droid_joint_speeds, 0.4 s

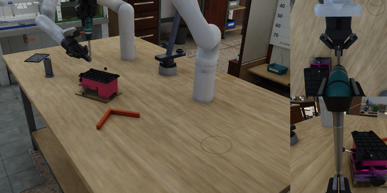R joints -32 59 -36 103 -26 62 137, 400 -158 123, -38 81 -46, 91 42 0, 2. L joints 59 37 8 55 -5 89 13, 389 -135 305, 1 0 -100, -91 -42 -1, 36. Camera 906 1118 586, -50 -74 -46, -83 56 0

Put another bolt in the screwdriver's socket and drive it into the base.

[0.00, 0.00, 0.00, 0.00, 0.00, 0.00, 0.00, 1.00, 0.00, 0.00, 0.00, 0.05, 0.00, -0.06, 0.00, 0.69]
